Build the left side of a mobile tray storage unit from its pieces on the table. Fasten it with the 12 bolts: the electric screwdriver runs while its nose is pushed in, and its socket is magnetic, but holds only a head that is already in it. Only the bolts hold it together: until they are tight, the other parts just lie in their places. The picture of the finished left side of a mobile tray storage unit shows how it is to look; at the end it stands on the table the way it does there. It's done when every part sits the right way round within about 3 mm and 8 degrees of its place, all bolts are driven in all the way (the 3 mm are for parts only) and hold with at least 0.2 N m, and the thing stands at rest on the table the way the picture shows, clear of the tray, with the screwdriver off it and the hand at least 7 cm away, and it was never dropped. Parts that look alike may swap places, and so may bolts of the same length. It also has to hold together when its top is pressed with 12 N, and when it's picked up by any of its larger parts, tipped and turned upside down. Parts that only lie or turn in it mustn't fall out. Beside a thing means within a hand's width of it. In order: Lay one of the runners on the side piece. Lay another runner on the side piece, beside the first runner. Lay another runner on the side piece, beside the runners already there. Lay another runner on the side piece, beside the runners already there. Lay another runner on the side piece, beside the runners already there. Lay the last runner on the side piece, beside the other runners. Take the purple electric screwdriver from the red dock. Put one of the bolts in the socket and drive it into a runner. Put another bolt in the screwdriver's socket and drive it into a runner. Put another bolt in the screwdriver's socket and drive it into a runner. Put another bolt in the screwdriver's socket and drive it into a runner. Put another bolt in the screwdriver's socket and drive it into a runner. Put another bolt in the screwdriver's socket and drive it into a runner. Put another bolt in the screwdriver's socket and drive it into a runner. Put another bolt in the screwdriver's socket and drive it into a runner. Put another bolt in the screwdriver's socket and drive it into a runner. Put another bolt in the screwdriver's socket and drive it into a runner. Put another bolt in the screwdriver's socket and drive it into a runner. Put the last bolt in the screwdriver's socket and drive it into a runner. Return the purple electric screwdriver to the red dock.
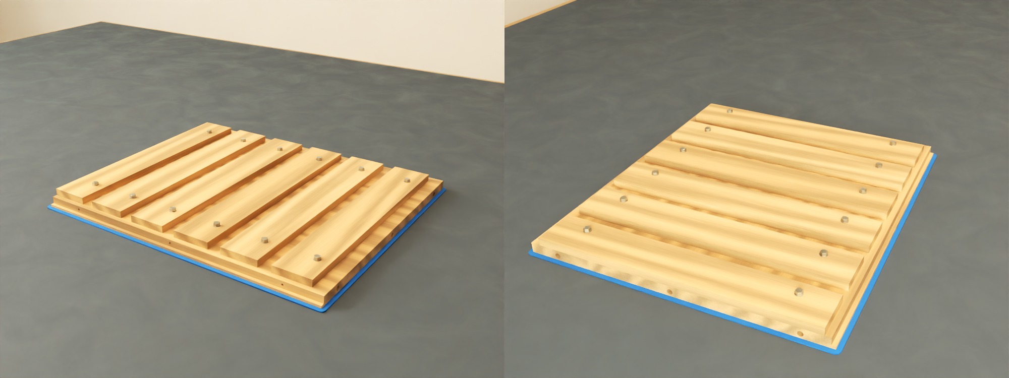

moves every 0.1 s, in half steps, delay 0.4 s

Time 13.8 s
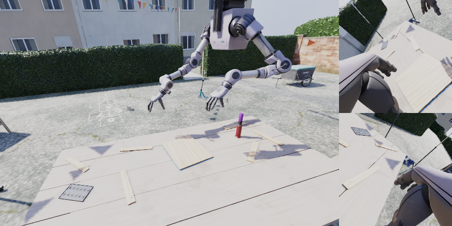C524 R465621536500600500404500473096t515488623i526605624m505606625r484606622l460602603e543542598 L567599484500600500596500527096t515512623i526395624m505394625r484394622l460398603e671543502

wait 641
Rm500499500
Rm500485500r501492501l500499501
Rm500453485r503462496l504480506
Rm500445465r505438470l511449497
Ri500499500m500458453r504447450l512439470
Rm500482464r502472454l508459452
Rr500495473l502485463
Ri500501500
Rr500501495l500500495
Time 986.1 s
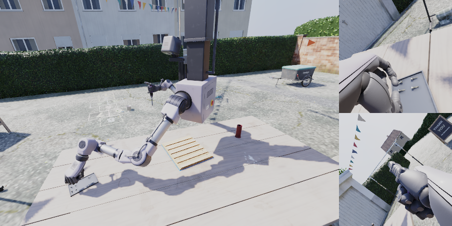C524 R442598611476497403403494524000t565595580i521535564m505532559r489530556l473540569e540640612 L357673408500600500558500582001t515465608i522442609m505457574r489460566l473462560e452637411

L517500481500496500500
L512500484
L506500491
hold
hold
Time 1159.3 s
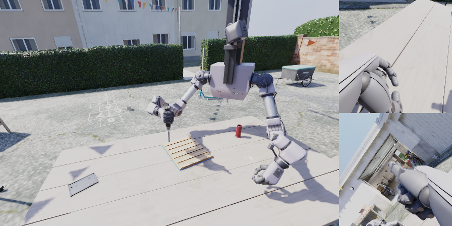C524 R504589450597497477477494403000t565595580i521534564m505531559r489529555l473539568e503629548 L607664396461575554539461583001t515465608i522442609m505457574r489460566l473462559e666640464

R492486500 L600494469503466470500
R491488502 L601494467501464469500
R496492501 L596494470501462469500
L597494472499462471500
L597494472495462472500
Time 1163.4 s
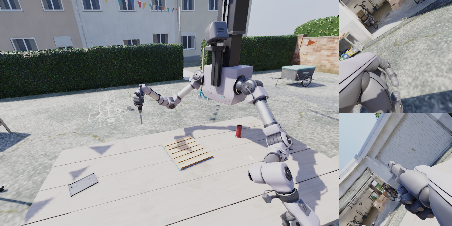C524 R449584495574496432432494427000t565595580i521534564m505531558r489529555l473539568e494625581 L587659325500600500445500584001t515465608i522442609m505457574r489460566l473462559e627624411

B527510429
B524509437
B520508447
B514505462
B508503477
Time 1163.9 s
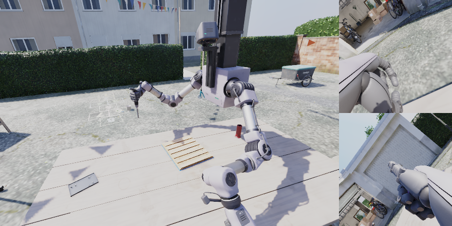C524 R435583521554497416416494446000t565595580i521534564m505531559r489529555l473539568e500625593 L527659322500600500468500595001t515465608i522442609m505457574r489460566l473462559e589624396

B504502489
B504504486
B508508471
B513513454
B517517441
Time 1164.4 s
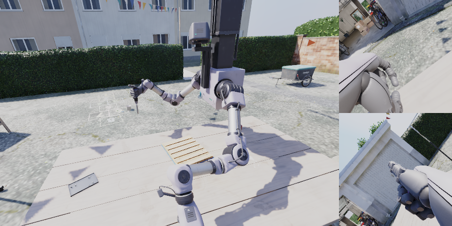C524 R432583533546497411411494454000t565595580i521534564m505531559r489529555l473539568e505625599 L503659326500600500477500597001t515465608i522442609m505457574r489460566l473462559e568624392

B520519432
B521520427
B521520428
B520519432
B517516442
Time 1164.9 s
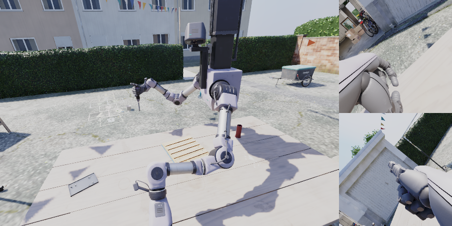C524 R432583549530496405405494470000t565595580i521534564m505531559r489529555l473539568e514625603 L467659333500600500494500600001t515465608i522442609m505457574r489460566l473462559e542624388

B512512456
B508508472
B503504487
B502504489
B502508477
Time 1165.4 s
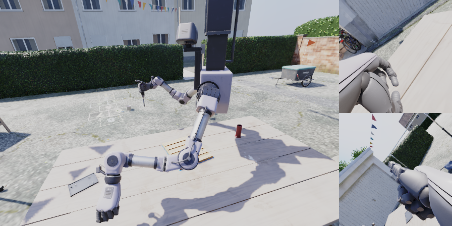C524 R435583572508497400401494492000t565595580i521534564m505531559r489529555l473539568e527625605 L422658353500600500516500599001t515465608i522442609m505457574r489460566l473462559e507624390

B505514460
B508520445
B510524435
B511526428
B511526426
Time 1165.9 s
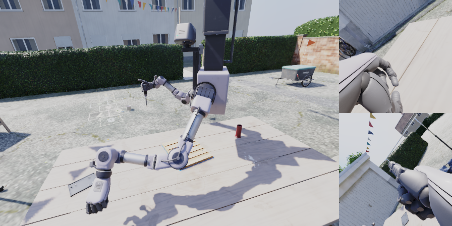C524 R440584579500496400400494500000t565595580i521535564m505531559r489529555l473539568e534625604 L408659362500600500525500597001t515465608i522442609m505457574r489460566l473462559e496624392

B510525431
B509522438
B507518449
B505513464
B503507480
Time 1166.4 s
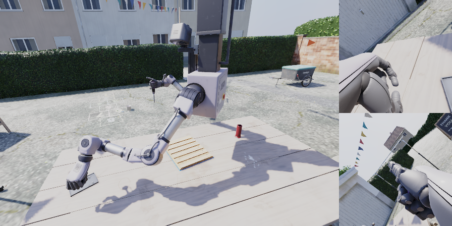C524 R456583598473497404404494527000t565595580i521535564m505531559r489529555l473539568e552625598 L368659397500600500550500587001t515465608i522442609m505457574r489460566l473462559e463624401

hold
hold
hold
hold
hold
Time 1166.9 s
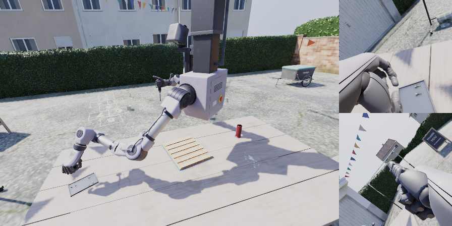C524 R463583603465496407407494536000t565595580i521535564m505531559r489529555l473539568e560625593 L356659412500600500557500582001t515465608i522442609m505457574r489460566l473462559e449624408

hold
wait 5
R500506500 L500506500
R500520500e500522500 L500520500e500522500
R500538500e500540500 L500538500e500540500
R500548500e498554501 L502550500e498554500
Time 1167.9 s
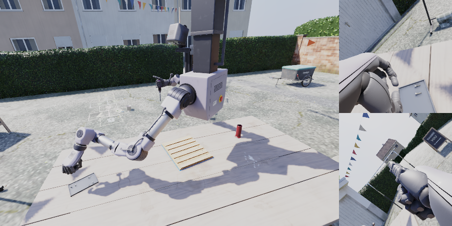C524 R463583603465496406407494535000t565595580i521535564m505531559r489529555l473539568e560625593 L357659412500600500557500582001t515465608i522442609m505457574r489460566l473462559e449624408

R500548500e500552502 L500550500e498554500
R500544502e500550502 L500546502e498550500
R500536502e500540502 L500536502e499540498
R500518500 L500518500
hold
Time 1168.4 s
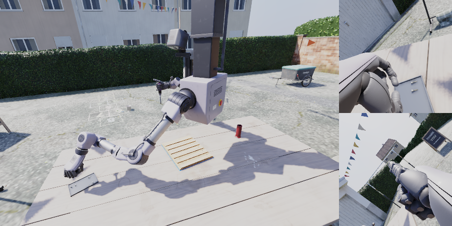C524 R463593603465496406407494535000t565595580i521535564m505531559r489529555l473539568e560635593 L357668411500600500557500582001t515465608i522442609m505457574r489460566l473462559e449633408

hold
hold
hold
hold
hold
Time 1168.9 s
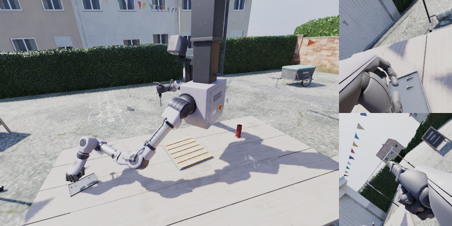C524 R463598603465496406407494535000t565595580i521535564m505531559r489529555l473539568e560640593 L357673412500600500557500582001t515465608i522442609m505457574r489460566l473462559e449639408

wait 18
L496506499
L491512496
L485520494500498500500
L481526495
L483530496
L485528494
L489524495
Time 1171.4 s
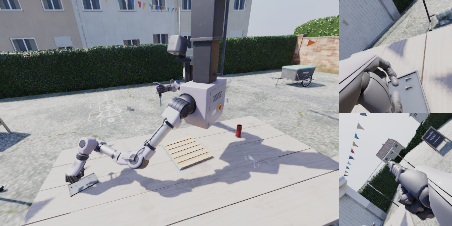C524 R463598603465496406407494535000t565595580i521535564m505531559r489529555l473539568e560640593 L354676411500600500557500582001t515465608i522442609m505457574r489460566l473462559e448639410

L495514497
L500508500
hold
hold
hold
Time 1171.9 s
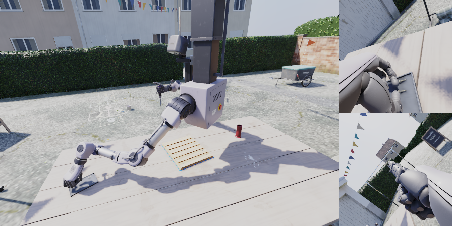C524 R463598603465496406407494535000t565595580i521535564m505531559r489529555l473539568e560640593 L351682409500600500557500582001t515465608i522442609m505457574r489460566l473462559e447640415

hold
L498500500500498500500
L500502500
L500504502
L500506502
L500506502
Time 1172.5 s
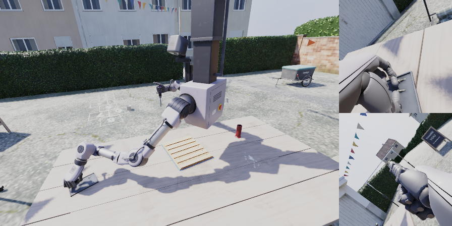C524 R463598603465496406407494535000t565595580i521535564m505531559r489529555l473539568e560640593 L352682409500600500556500583001t515465608i522442609m505457574r489460566l473462559e447640415

L500506500
L500506500
L500506500
L500504500
L500504500
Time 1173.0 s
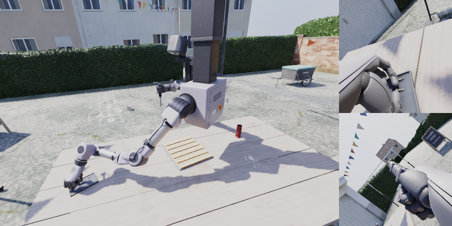C524 R463598603465496406407494535000t565595580i521535564m505531559r489529555l473539568e560640593 L352684410500600500556500583001t515465608i522442609m505457574r489460566l473462559e447641416

L500504500
L501502502500496500500
L505500505500490500500
L506500508500482500500
L507500512500478500500
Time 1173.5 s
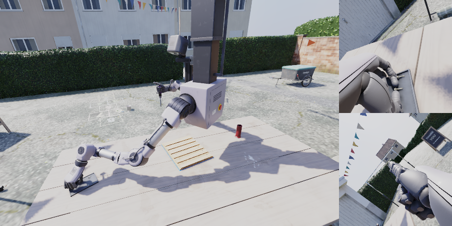C524 R463598603465496406407494535000t565595580i521535564m505531559r489529555l473539568e560640593 L352685410500600500556500583001t515465608i522442609m505457574r489460566l473462559e447641416

L505500512500478500500
L505500512500476500500
L505500512500474500500
L503502513500474500500
L503502513500474500500
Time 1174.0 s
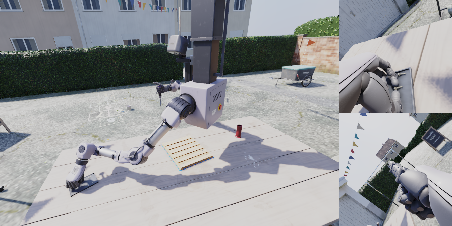C524 R463598603465496406407494535000t565595580i521535564m505531559r489529555l473539568e560640593 L353685412499600500541500591001t515465608i522442609m505457574r489460566l473462559e446641421

L501502513500474500500
L499500498500506500500
hold
hold
L500500500500500500500
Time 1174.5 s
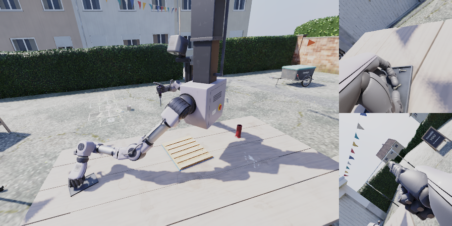C524 R463598603465496406407494535000t565595580i521535564m505531559r489529555l473539568e560640593 L354685414499600500521500598001t515465608i522442609m505457574r489460566l473462559e442640429

hold
hold
L500498498500498500500
L499492498500494500500
L497482497500488500500
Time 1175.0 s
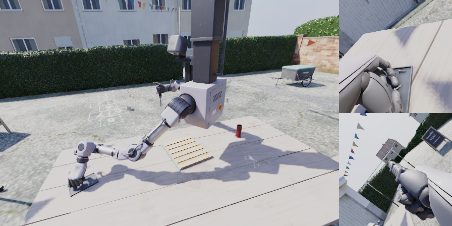C524 R463598603465496406407494535000t565595580i521535564m505531559r489529555l473539568e560640593 L354685414499600500528500596001t515465608i522442609m505457574r489460566l473462559e443640427

L492472498500486500500
L496468501500486500500
L516470512500486500500
L530474520500486500500
L525488516
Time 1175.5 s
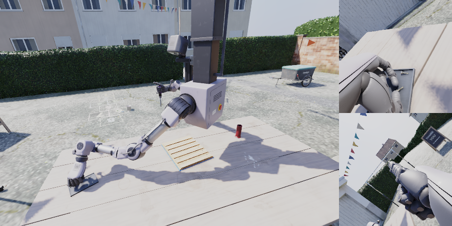C524 R463598603465496406407494535000t565595580i521535564m505531559r489529555l473539568e560640593 L353682413499600500521500598001t515465608i522442609m505457574r489460566l473462559e441638429

L509496506
hold
hold
hold
hold
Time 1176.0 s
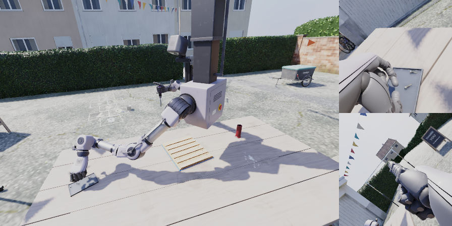C524 R463598603465496406407494535000t565595580i521535564m505531559r489529555l473539568e560640593 L357677416499600500513500599001t515465608i522442609m505457574r489460566l473462559e442639428

hold
hold
hold
hold
hold
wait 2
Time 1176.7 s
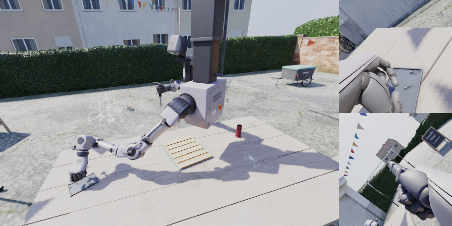C524 R463598603465496406407494535000t565595580i521535564m505531559r489529555l473539568e560640593 L357676416499600500513500599001t515465608i522442609m505457574r489460566l473462559e441639428

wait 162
Lt500501500
L504500493500496500500
L511498482502492499500
L520498462504484499500
L529498441504476499500
L540498419505468497500
L548498407507464498500
L551496401507460498500
L553494402505458497500
L553492400501456496500
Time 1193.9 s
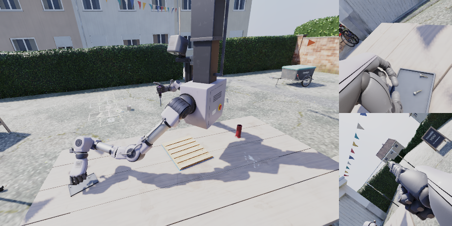C524 R463598603465496406407494535000t565595580i521535564m505531559r489529555l473539568e560640593 L362676407499600503499497600002t515466608i522442609m505457574r489460566l473462559e443637417

L553492400499456498500
L555492400499454498500
L554494404497454497500
L550494413495454497500
L547494427495458497500
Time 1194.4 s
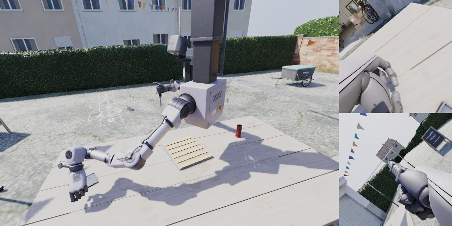C524 R463598603465497406407494535000t565595580i521535564m505531559r489529555l473539568e560640593 L375675381499600506462494592002t515466608i522442609m505457574r489460566l473462559e449625392

L535494449496470499500
L523496464496480499500
L513498482497488497500
hold
L501502502500500500500
